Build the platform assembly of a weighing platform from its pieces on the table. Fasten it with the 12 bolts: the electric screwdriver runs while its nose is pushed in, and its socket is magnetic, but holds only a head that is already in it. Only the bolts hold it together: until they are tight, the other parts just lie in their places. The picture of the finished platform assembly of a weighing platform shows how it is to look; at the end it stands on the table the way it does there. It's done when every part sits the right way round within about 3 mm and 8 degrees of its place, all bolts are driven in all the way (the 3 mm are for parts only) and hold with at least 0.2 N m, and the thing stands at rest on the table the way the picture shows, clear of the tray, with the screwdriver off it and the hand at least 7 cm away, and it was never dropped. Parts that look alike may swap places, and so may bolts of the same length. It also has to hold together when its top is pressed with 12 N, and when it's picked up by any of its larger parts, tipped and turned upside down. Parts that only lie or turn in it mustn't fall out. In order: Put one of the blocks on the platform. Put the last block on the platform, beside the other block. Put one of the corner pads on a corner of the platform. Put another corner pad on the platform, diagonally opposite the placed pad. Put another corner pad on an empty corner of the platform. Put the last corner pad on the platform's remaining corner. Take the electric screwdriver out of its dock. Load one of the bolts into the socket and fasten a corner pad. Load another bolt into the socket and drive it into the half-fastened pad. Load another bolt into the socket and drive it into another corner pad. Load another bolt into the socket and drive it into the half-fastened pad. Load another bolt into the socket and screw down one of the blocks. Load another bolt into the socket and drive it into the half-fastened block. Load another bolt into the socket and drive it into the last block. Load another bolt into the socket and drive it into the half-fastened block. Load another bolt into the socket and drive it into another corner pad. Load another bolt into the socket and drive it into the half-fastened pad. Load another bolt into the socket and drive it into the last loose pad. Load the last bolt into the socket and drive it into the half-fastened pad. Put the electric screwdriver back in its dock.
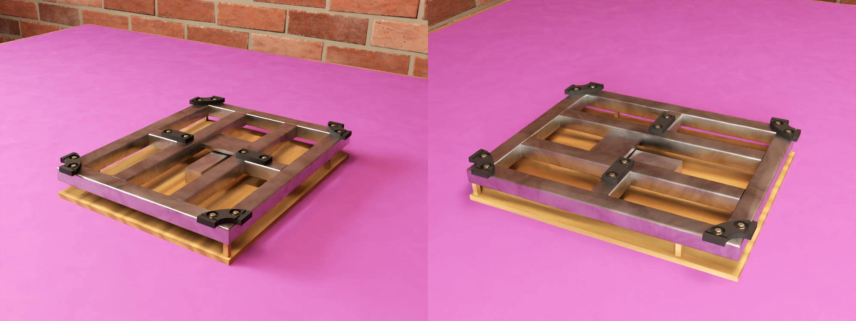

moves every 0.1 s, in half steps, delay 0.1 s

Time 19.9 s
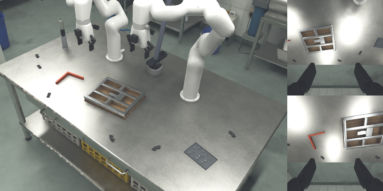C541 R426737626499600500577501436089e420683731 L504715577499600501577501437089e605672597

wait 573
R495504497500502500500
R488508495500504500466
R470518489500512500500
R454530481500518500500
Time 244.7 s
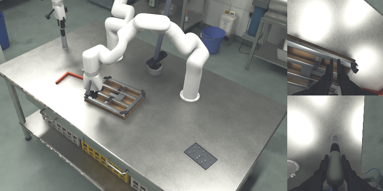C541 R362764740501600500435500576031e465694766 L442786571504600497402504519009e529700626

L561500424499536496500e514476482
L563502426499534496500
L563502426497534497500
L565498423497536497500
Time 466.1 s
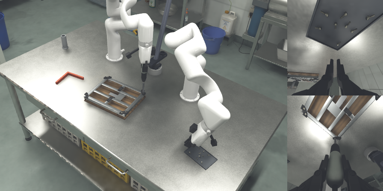C541 R511752598500600499484501599031e466672693 L568793494457590510479501402008e552687573

R502500499 L503406497e515470544
R500504500 L498400494499500496500
R499504498 L503400497500500494500
L505402497500502494500e512484530
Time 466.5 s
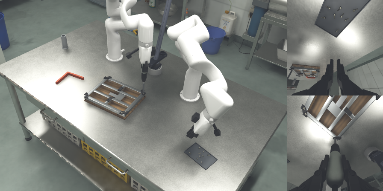C541 R511753598500600499485501599031e466672693 L569773494459591509480500402008e556680582

L506402498500502494500
L508414500500500492500
L510436499499500488500
L510486499499500488500
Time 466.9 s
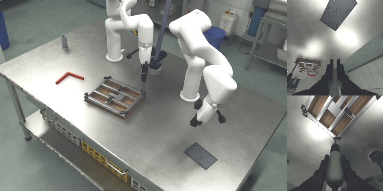C541 R511753597500600499484501599031e466672692 L570753493464593508479500402008e558677589

L510534497499500488500
L508574500499500490500
L506592498498500492500
L506604500498500494500e473522476
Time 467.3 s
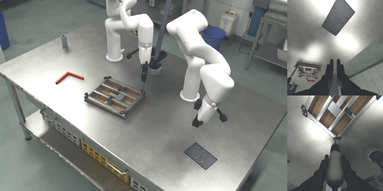C541 R511753597500600499484501599031e466672692 L572757493473596506480501402008e554679589

L508604498498500494500
L506604498498500494500
L506600498497500495500
L506594500497500495500
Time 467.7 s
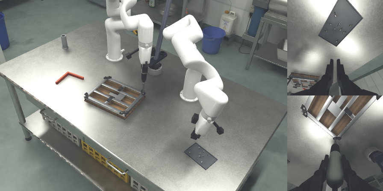C541 R511753597500600499484501599031e466672692 L574780492476597507479502402008e549684582

L504582501e476530471
L502558499499498496500
L500534500
L502514499
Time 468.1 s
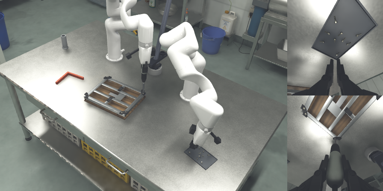C541 R511753597500600499484501599031e466672692 L574797492479598506480502402008e545690576

hold
hold
hold
hold
hold
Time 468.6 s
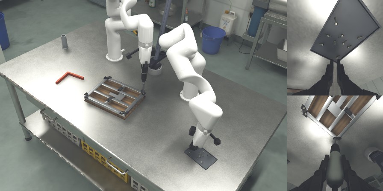C541 R511753597500600499484501599031e466672692 L575799492480598505480501402008e544691575

hold
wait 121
L502500499
R500502500 L508504498
R500508500 L517508495498502501500
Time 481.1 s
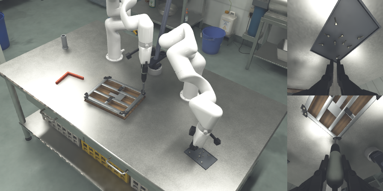C541 R511753597500600499484501599031e466672692 L575799492480598505480501402008e544691575

R500510500 L527514493
R500510500 L531518494
R498514501 L524520498
R498516501 L512518499
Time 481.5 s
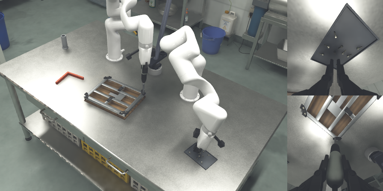C541 R511754597500600499484501599031e466672692 L581802491480598505479501402008e546692571

R498518501 L504514499
R498520501 L500510500
L500510500
L502508501
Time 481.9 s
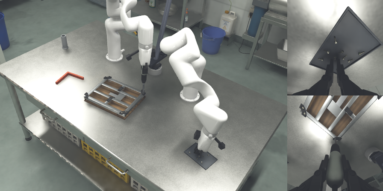C541 R511755597500600500484501599031e466672692 L581805491480598505479500402008e546694569

R501518502 L500506500
L498504501
R501516502
R499516502
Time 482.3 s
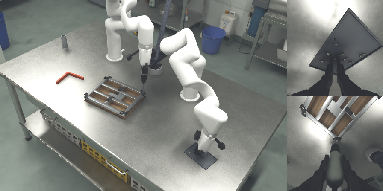C541 R511755597500600499484501599031e466672691 L582806491480598505479500402008e546694569

hold
hold
hold
hold
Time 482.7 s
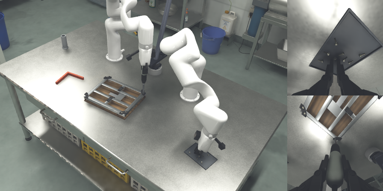C541 R511755597500600499484501599031e466672691 L582806491480598505479500402008e546694569

hold
hold
hold
hold
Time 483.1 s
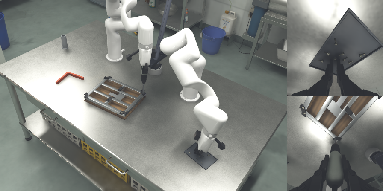C541 R511756597500600499484501599031e466672691 L582806491480598505479500402008e546694569

hold
hold
hold
R499514502
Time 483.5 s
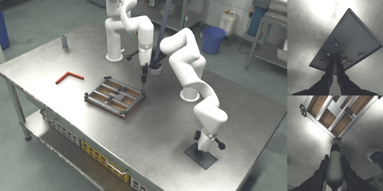C541 R511756597500600499484501599031e466672692 L582806491480598505479500402008e546694569

hold
hold
hold
hold
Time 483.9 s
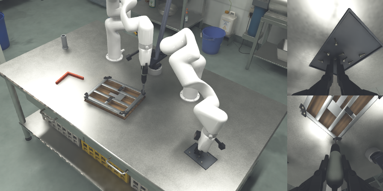C541 R511756597500600499484501599031e466672692 L582806491480598505479500402008e546694569

hold
hold
R501514502
hold
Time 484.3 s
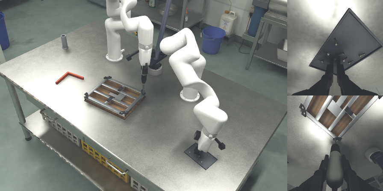C541 R511756597500600499484501599031e466672692 L582806491480598505479500402008e546694569

R499514502
hold
hold
hold
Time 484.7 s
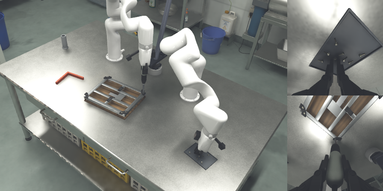C541 R511756597500600499484501599031e466672692 L582806491480598505479500402008e546694569

hold
R501516502
R499514502
R498512501500502500500
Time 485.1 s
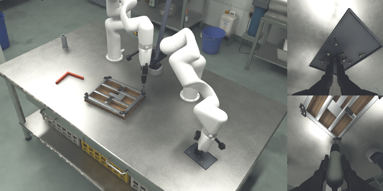C541 R511756597500600499484501599031e466672692 L582806491480598505479500402008e546694569

hold
hold
R499514502
hold
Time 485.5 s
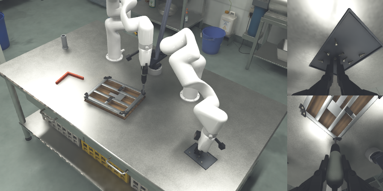C541 R511756597500600499485501599031e466672691 L582806491480598505479500402008e546694569

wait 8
L498506501
L498508501
hold
L498508501500502500495
hold
L498508501500500500500
hold
